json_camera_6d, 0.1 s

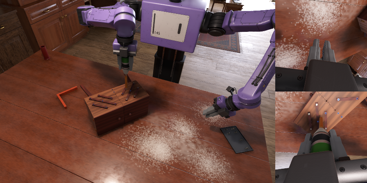R -54 -113 779, -3 72 69, -99 -10 7, 37. L 343 109 853, -52 41 75, -74 -65 -16, 10. Base. Camera 785, 3 -72 -69
{"right": {"position": [-0.054, -0.113, 0.779], "rotation": [-0.119, 0.682, -0.722, -0.993, -0.103, 0.066], "gripper": 0.037}, "left": {"position": [0.343, 0.109, 0.853], "rotation": [-0.416, 0.640, -0.646, -0.744, -0.648, -0.163], "gripper": 0.010}, "base": [0.000, 0.000, 0.000]}

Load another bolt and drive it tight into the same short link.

{"right": {"position": [-0.068, -0.107, 0.781], "rotation": [-0.120, 0.680, -0.723, -0.992, -0.105, 0.065], "gripper": 0.027}, "left": {"position": [0.398, 0.144, 0.854], "rotation": [-0.649, 0.424, -0.631, -0.656, -0.733, 0.182], "gripper": 0.010}, "base": [0.000, 0.000, 0.000]}
